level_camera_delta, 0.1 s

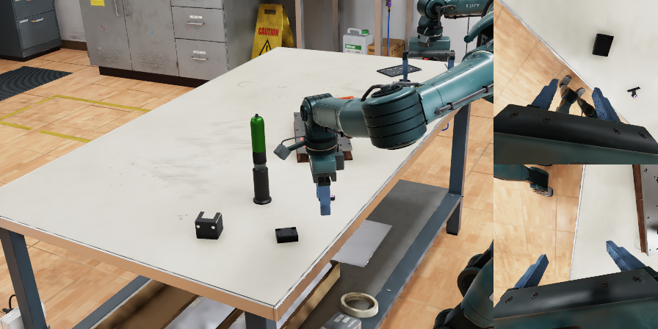R 478 585 1755, -1 100 0, -98 -1 21, 110. L 119 656 1203, 2 100 2, 0 -2 100, 65. Base. Camera 776, -3 42 91, 100 7 0

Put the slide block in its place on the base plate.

R500500500 L492531464499493501498
